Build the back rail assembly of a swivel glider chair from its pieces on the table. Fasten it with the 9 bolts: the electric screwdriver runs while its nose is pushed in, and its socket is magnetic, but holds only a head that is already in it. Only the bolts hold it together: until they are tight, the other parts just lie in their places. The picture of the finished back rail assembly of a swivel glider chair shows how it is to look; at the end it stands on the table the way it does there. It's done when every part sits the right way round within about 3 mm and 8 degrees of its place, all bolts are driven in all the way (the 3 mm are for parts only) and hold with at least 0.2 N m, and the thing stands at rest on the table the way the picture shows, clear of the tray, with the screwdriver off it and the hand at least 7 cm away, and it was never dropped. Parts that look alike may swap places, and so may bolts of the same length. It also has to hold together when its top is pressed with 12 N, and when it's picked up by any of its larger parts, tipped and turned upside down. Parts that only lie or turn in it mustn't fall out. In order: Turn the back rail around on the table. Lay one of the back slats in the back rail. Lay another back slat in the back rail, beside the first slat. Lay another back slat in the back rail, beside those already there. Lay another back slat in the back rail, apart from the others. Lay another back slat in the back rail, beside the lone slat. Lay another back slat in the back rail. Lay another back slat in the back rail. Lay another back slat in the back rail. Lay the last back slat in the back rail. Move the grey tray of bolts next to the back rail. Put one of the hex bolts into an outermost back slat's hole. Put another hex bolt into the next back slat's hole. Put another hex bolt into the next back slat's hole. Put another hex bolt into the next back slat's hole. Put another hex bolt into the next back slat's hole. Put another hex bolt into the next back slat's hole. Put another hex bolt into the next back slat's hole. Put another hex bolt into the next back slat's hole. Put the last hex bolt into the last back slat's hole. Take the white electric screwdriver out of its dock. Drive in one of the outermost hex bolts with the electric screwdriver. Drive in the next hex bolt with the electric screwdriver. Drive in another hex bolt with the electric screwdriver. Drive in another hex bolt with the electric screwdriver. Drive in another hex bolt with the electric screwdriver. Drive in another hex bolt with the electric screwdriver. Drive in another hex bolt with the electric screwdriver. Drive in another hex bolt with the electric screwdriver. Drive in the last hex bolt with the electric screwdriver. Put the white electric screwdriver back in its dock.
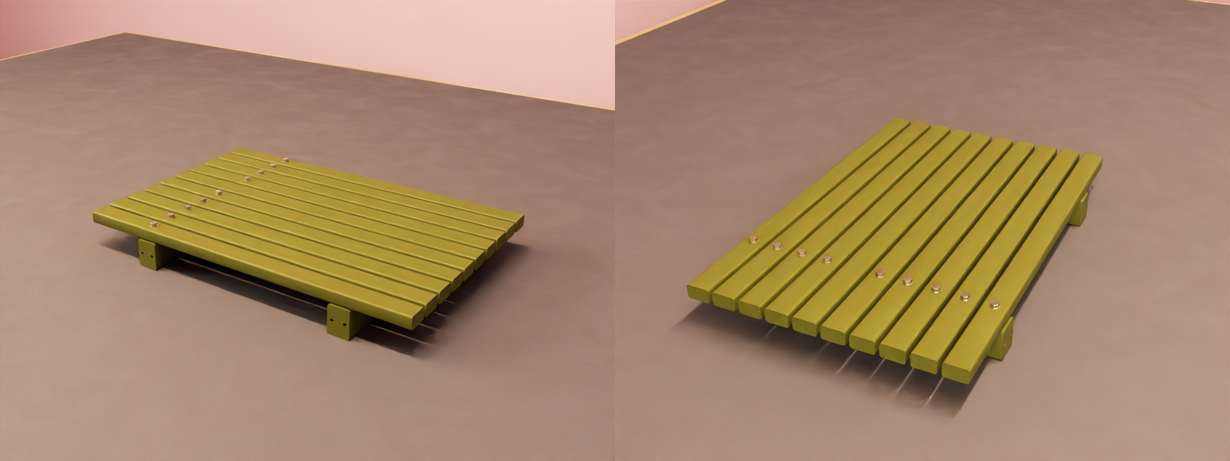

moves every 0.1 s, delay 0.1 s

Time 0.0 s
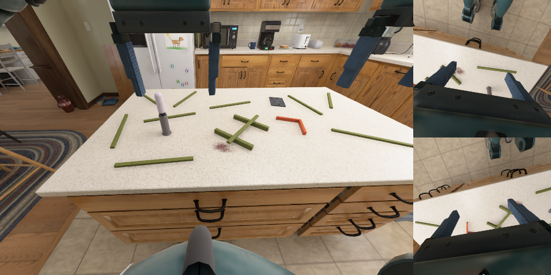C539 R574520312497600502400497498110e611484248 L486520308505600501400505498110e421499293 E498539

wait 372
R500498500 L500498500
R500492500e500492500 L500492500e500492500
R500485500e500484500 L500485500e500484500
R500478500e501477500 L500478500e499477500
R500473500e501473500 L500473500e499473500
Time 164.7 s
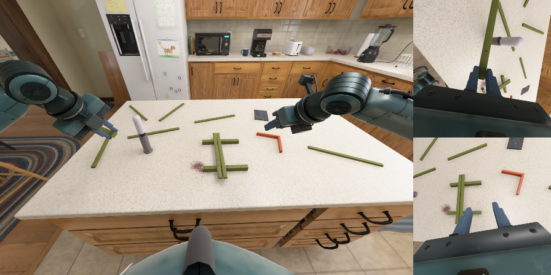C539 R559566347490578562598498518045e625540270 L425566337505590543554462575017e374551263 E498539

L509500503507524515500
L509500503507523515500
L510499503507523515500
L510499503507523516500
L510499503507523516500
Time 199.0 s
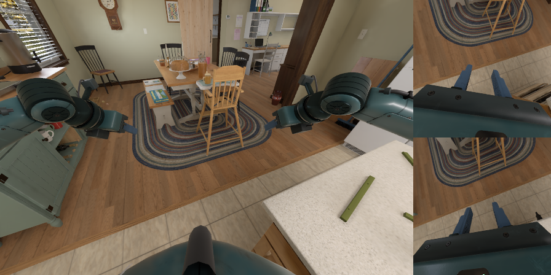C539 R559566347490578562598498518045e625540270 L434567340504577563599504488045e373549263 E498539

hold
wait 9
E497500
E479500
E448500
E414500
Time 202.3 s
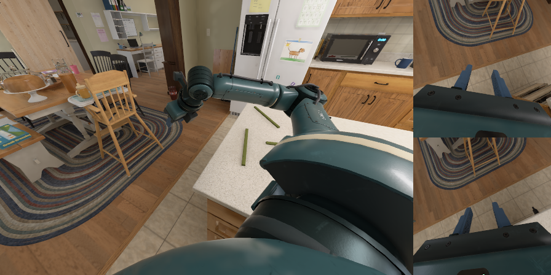C539 R473568359457578546572499569045e569540340 L376567269462577551583504556045e380549172 E457539

R542517518499526500500
R545517518499528500500
R546517518499528500500
R546517517498528500500
R546517517498528500500
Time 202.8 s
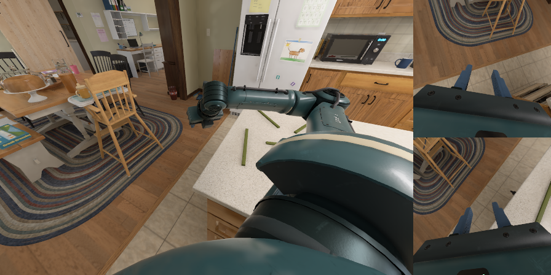C539 R496577368483578559596501527045e580541335 L376567269462577551583504556045e380549172 E457539

R546518517499528500500
R548518516499528500500
R548517514499527501500
R548517514499527501500
R547516515498528500500
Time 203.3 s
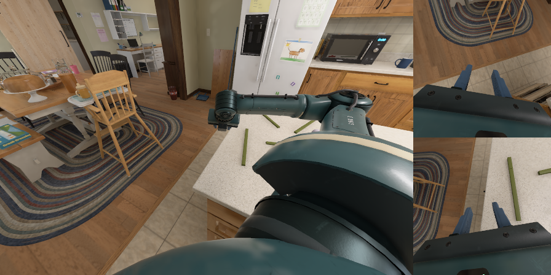C539 R522586375512580559597503476045e588540329 L376567269462577551583504556045e380549172 E457539

R547515515498528500500
R547515514499528500500
R548516513499528500500
R547517513499528500500
R547517513499527500500
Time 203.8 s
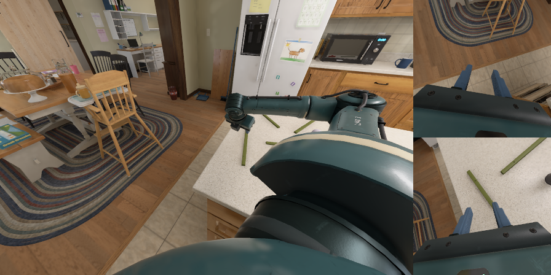C539 R547595381539582543572502431045e592539325 L376567269462577551583504556045e380549172 E457539

R546517513498527501500
R544517512499528501500
R542517512499528500500
R542516512499527500500
R543516512499527501500
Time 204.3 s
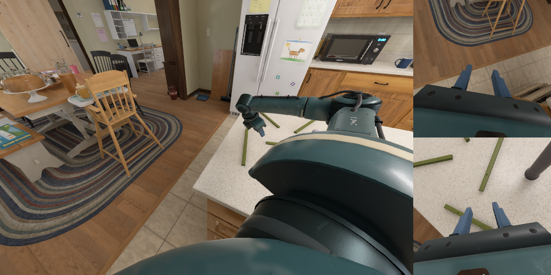C539 R571604387554583516528500404045e591540326 L376567269462577551583504556045e380549172 E457539

R542516511499527501500
R537515511499524500500
R531513509499520500500
R522509507499515500500e487504509
R514505505500510500500
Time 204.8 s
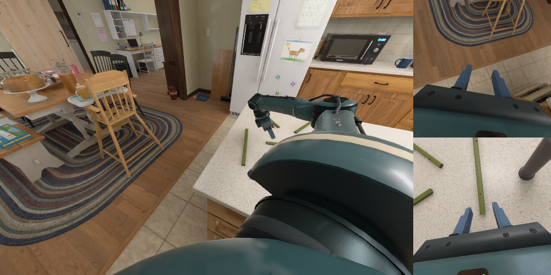C539 R590612392554584489484498401045e585544330 L376567269462577551583504556045e380549172 E457539

R506501503
R502501501500501500500
hold
hold
hold
hold
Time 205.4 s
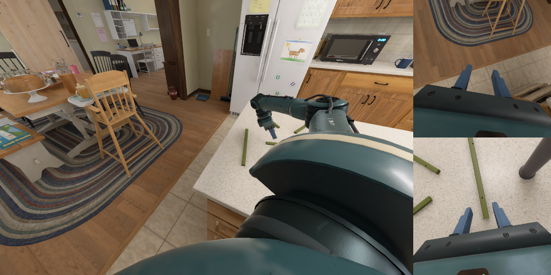C539 R592613393553584486478498403045e582545333 L376567269462577551583504556045e380549172 E457539

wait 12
R501501500500500500497
R504504499
R507509498500500500494
R511516497
R513521496
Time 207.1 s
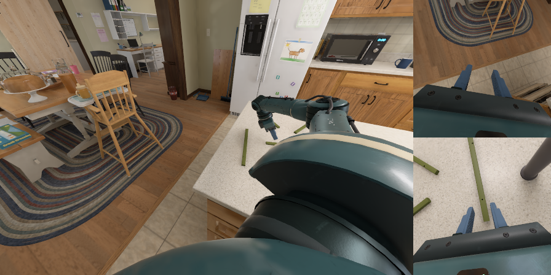C539 R594616393553584486478498403036e583545332 L376567269462577551583504556045e380549172 E457539

R512521497
R510518498
R506514499
R504512499501500499503
R502509500
